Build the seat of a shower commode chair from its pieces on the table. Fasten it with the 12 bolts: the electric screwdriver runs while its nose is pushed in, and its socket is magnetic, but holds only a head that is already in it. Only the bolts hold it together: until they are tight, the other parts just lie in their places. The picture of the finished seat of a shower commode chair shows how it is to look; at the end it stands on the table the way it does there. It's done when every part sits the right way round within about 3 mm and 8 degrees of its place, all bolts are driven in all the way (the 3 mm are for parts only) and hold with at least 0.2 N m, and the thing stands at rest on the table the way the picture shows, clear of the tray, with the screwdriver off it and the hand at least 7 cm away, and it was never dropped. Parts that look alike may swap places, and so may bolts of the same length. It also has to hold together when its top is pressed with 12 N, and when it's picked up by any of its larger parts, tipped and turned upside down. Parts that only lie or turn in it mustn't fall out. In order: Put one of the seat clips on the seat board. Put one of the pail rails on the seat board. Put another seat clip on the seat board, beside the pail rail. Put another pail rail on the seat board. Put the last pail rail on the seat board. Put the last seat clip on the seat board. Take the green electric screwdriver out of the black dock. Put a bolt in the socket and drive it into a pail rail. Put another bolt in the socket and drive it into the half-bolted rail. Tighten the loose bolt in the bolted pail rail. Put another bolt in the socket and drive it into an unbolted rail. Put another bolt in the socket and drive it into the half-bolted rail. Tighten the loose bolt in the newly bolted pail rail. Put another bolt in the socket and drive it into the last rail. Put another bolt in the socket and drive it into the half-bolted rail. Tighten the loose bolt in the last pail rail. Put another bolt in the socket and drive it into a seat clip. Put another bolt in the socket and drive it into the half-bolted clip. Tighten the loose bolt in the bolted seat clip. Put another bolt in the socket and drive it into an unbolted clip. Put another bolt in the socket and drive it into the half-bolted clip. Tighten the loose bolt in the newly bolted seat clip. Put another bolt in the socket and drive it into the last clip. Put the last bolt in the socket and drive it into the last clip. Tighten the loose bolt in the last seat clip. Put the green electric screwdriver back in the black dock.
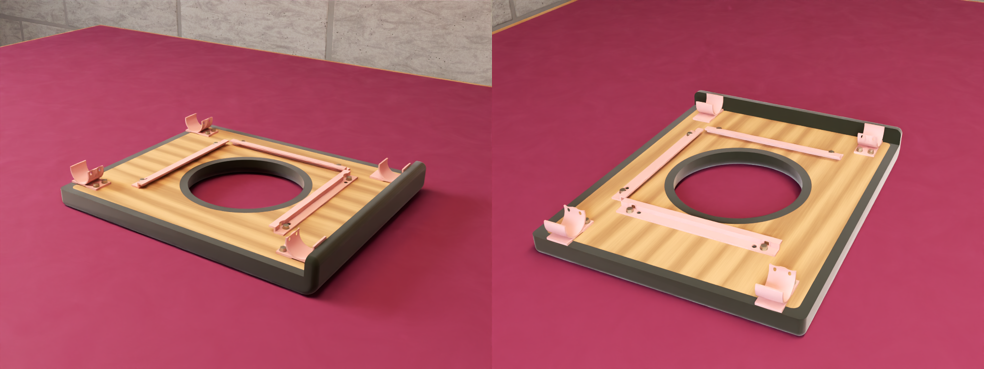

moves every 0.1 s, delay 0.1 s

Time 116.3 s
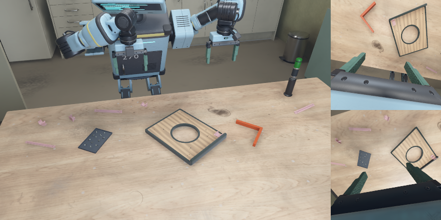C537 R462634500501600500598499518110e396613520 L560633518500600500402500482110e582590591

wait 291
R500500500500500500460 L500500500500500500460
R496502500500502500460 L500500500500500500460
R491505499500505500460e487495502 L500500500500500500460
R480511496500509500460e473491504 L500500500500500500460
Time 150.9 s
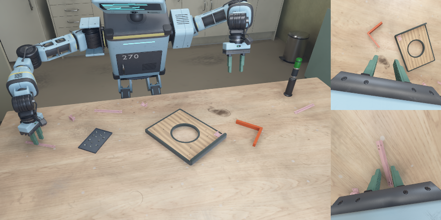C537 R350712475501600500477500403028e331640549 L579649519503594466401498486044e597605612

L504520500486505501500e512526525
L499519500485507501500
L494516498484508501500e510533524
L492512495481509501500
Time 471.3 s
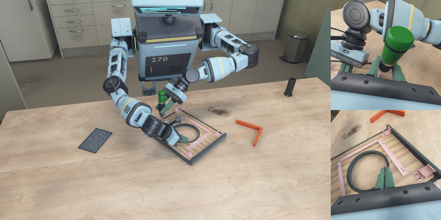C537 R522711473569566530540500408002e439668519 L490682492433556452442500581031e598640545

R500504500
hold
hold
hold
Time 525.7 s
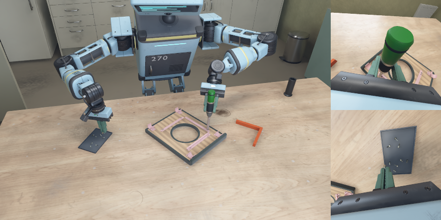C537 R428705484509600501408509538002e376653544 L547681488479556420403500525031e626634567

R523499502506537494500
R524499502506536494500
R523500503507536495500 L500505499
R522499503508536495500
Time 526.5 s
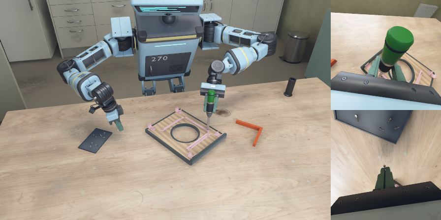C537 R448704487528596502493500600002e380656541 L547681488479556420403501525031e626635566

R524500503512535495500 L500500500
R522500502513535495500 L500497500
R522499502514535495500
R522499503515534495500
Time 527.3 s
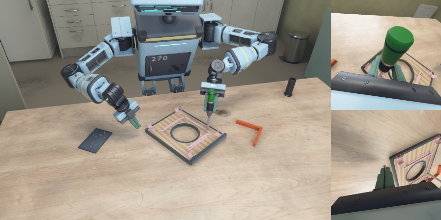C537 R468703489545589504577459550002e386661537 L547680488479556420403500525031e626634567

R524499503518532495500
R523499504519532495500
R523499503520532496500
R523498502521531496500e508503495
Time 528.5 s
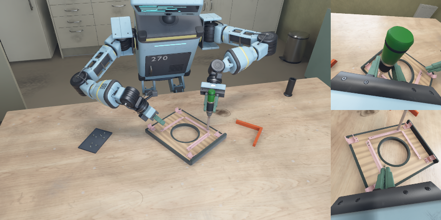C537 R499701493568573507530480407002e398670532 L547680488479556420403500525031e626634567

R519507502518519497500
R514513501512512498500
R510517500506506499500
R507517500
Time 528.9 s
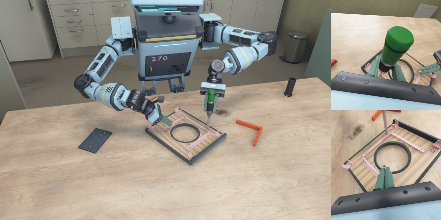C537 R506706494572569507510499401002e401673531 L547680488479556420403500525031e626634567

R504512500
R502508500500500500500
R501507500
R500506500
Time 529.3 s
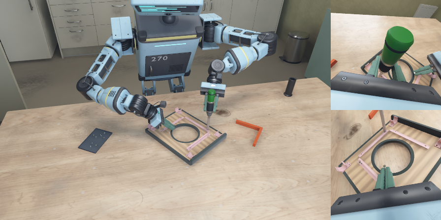C537 R507710493572569507510499400002e403675531 L547680488479556420403500525031e626634567

R500504500
R500503500
hold
hold
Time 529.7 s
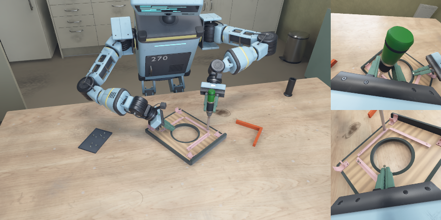C537 R507711494572569507510499400002e403676532 L547680488479556420403501525031e626634567

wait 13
L500497500
L500493499
L500490499
L500488500
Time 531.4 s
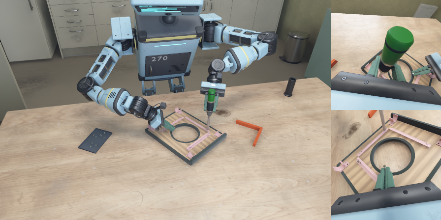C537 R507711494572569507510499400002e403676532 L547678488479557420403500525031e626633567

L500488500e500489501
L500485500
R499499500 L500485500
R499494500 L500485499500499500500
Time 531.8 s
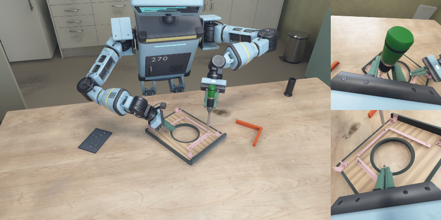C537 R507711494572569507510500400002e402676532 L547672488479557420403500525031e626629567

R496483502502501500500 L493489498506493504500
R492472504506503500500 L483491497513486508500
R483468510513508499500e483484503 L476493497517480511500
R474470516521512499500 L473495498519476511500
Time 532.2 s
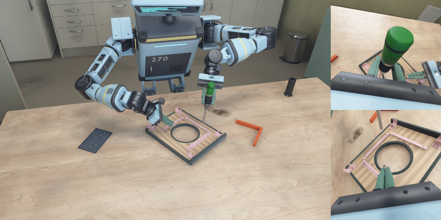C537 R503701496573568509504509400002e398671532 L542669487487567427401487506031e618624560

R479479516519511499500 L471494499519473511500
R492492512513506499500 L471493499518472510500
R502501507506503500500 L472492498516471508500
R505503502502501500500 L473493498515471506500
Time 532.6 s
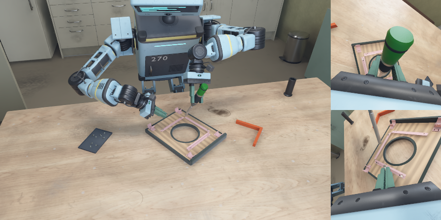C537 R498696501575565514493529405002e393669534 L529667486503584446411477460031e598619547

R504502500 L476496500512475504500
L480500501508481503500
L487503502504489502500
L493505503
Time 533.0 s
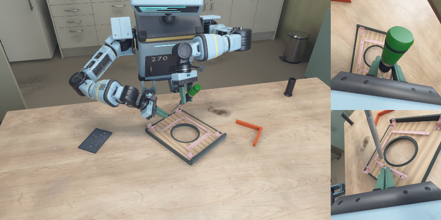C537 R499696501575565515493530405002e394670534 L521666486512591460428481434031e583618542

L498504502
hold
hold
hold
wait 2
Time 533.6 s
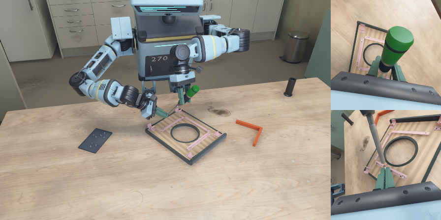C537 R499696501575565514493529405002e394670534 L520668487512591460428481434031e583619542

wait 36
L499500501
hold
L498501501
L498502502
L498502502500499499500
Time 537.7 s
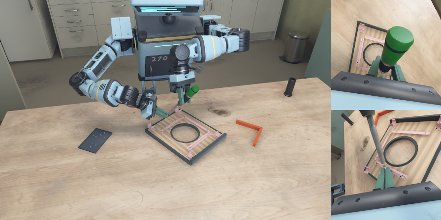C537 R499696501575565514493529405002e394670534 L519668487512591460428480434031e583619542

L499502501
L499501501
hold
hold
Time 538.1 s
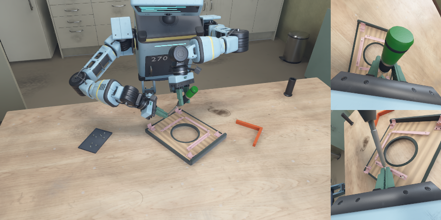C537 R499696501575565514493529405002e394670534 L519669488513591460428481433031e582620541

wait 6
L500500499
hold
L500500501
L500499502
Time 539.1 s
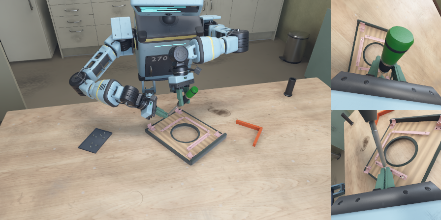C537 R499696501575565515493530405002e394670534 L519669487513591460428481433031e582620541

L499498502
hold
L498500499499502501500
L498500498496507503500
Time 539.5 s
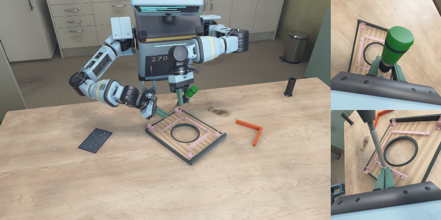C537 R499696501575565514493530405002e394670534 L518669487511590459427479435031e582620541

L498500499492512505500
L498500499491515505500
L498499499491516505500e524504508
Re500499500 L498498499490516506500
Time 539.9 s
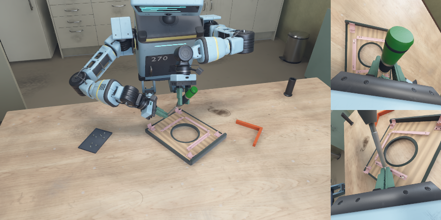C537 R499696501575565514493529405001e394670534 L518669487496585448418468453031e592622544

L498498500490515506500
L498496499490515505500
L497502500491516505500
L497498499491516506500
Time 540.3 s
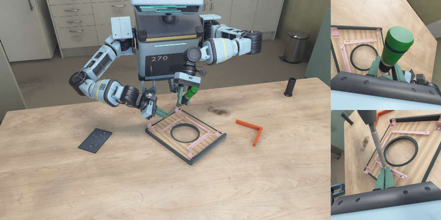C537 R499697501575565514493530405002e394670534 L517669487476576440413455479031e602625548

L498498500491515506500
L498497500490515506500
L498497500490516505500
L498498500490516505500
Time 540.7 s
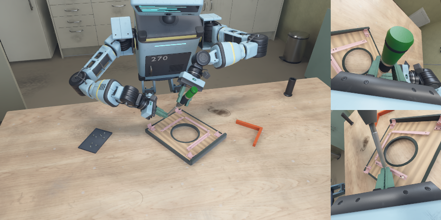C537 R499696501575565514493529405002e394669534 L515668487453563438416446509031e610631553

L499498500490515506500
L499498501491515506500
L498497501491515505500
L498498501490516505500
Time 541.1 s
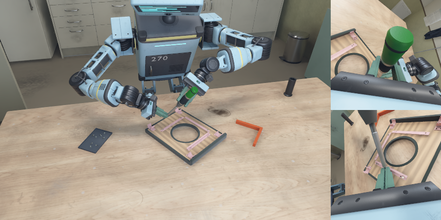C537 R499696501575565514493529405001e394670534 L515668487436551442425443532031e616636557

L498498501491515505500
L500498500494509503500
L500497500
L501498499
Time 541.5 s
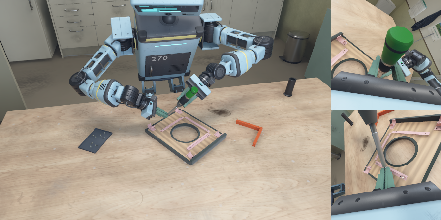C537 R499696501575565514493529405002e394669534 L514667487426543448433443548031e618635559

R499500501
hold
hold
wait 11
L501499500
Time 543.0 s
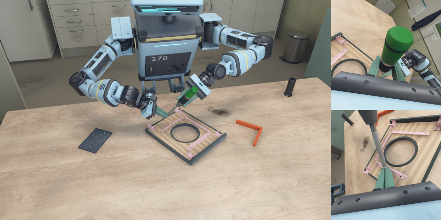C537 R499696501575565514493529405002e393669534 L514667487426543448434442547031e618635559

hold
L500500501
hold
R500501500500500500514
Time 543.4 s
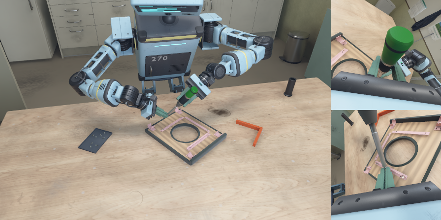C537 R499696501575565514493529405002e393669534 L514667487426543448433443547031e618636559

R500500500500500500508
R500500500
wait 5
R499499500
R496496499
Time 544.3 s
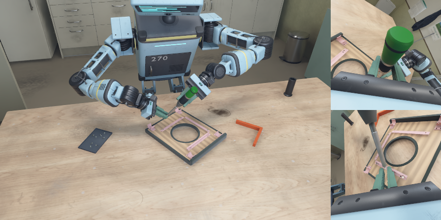C537 R499696501575565514493530405009e393669534 L514667487426543448433443547031e618636559

R492493498498499500500 L500500501
R486493497493494501500 L501500504500498498500
R482495497487488501500 L503501508499494495500
R479499497480481501500 L507501513498489491500
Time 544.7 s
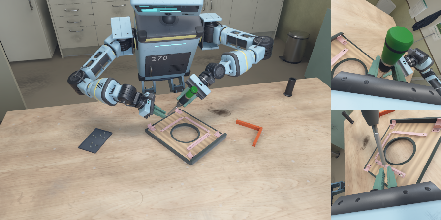C537 R495694500573567514498522403009e391667535 L515668488429545446431444546031e619637559

R479503498475476501500 L509502517497485487500
R480505497473474502500 L510502521496482485500
R481505497474473502500 L509503523496481484500e488494489
R481505496475473502500 L511502523496481483500
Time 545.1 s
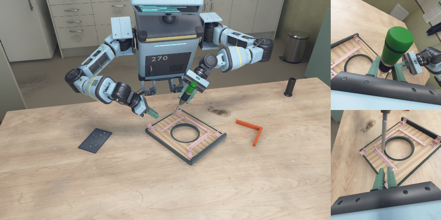C537 R486695499567573513533487406009e388666537 L518669496452553430413461530031e617638557

R480506495475472503500 L512502524497481482500
R480505496475471503500e494493503 L512502525497481482500
R481504497477471503500 L512503525498482483500
R480504497478470503500 L510506521498484485500
